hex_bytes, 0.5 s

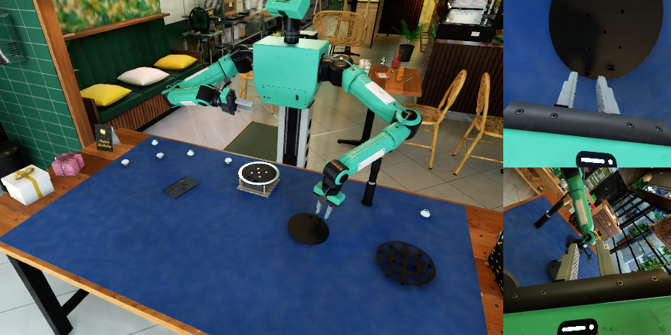R -7 517 1236, 92 10 -39, -10 -88 -47, 26. L 278 854 973, -10 99 8, -76 -13 64, 28. Base. Camera 915, 0 55 84, 100 0 0

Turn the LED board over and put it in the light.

7FB80387B73686C859C3C800800800800800800BDE800800800
